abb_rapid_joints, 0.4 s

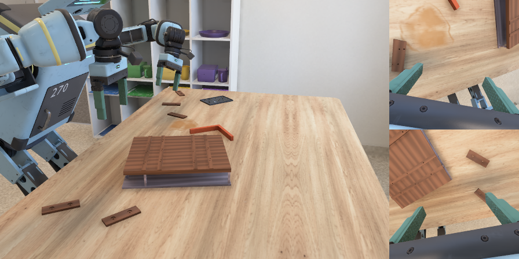R joints 140 60 -89 106 -76 104 -133, 479 -330 1014, 0 0 -100, 0 -100 0, 110. L joints 134 62 -97 118 -66 74 35, 437 212 931, -7 -39 -92, -30 -87 40, 110. Torso joints 347. Base. Camera 893 -1074 1286, -24 90 -38, 97 25 -1
T_ROB_R: MoveAbsJ [139.9,60.3,-88.8,105.5,-76.3,104.1,-133.1], vmax, fine, tool0;
T_ROB_R: g_MoveTo 110.0;
T_ROB_L: MoveAbsJ [133.7,62.1,-97.0,118.3,-66.4,73.7,35.5], vmax, fine, tool0;
T_ROB_L: g_MoveTo 110.0;
Set_torso [347.1];
Set_base [0.0,0.0,0.0];

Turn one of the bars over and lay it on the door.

T_ROB_R: MoveAbsJ [139.0,60.4,-87.9,105.7,-76.6,104.5,-133.0], vmax, fine, tool0;
T_ROB_L: MoveAbsJ [132.9,64.1,-97.8,118.9,-78.1,83.7,33.1], vmax, fine, tool0;
